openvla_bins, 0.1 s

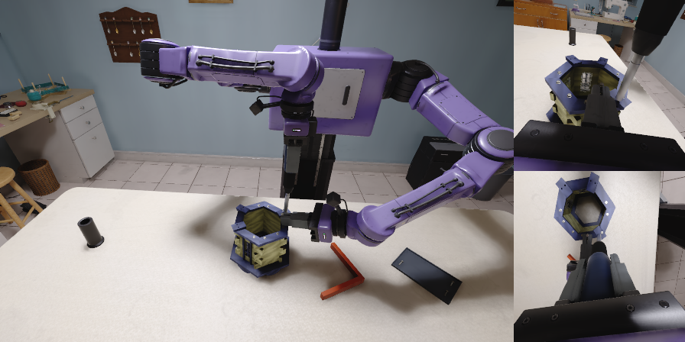R 85 -20 594, 1 83 56, 8 -55 83, 34. L 78 129 655, -90 1 43, 37 -51 78, 2. Base. Camera 620, 1 -83 -56

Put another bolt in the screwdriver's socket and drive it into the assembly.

128 129 128 128 128 128 67 128 128 128 128 128 128 8 128 128 128
